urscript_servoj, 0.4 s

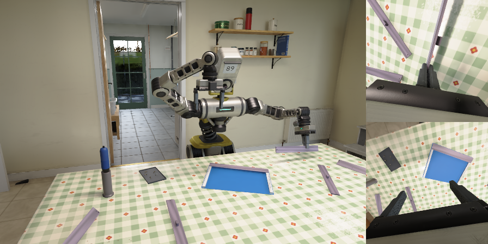R joints 133 43 -93 90 -57 115 -127, 386 -219 368, 0 0 -100, 0 100 0, 110. L joints 132 117 -123 126 -102 84 -74, 318 436 80, 36 -7 -93, -93 -6 -35, 3. Torso joints 295. Base. Camera 1320 -600 554, -93 26 -25, 27 96 0
servoj([2.3182, 0.7576, -1.6276, 1.5637, -0.9965, 2.0136, -2.2188]) # right
rq_move(0) # right
servoj([2.3094, 2.0440, -2.1384, 2.2070, -1.7719, 1.4693, -1.2957]) # left
rq_move(247) # left
set_torso([0.295])
set_base([0.000, 0.000, 0.0000])

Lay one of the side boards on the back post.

servoj([2.3622, 0.7101, -1.7380, 1.5627, -0.9304, 1.8903, -2.2413]) # right
rq_move(72) # right
servoj([2.3128, 1.7237, -2.1955, 2.1627, -1.4057, 1.4483, -0.6822]) # left
rq_move(254) # left
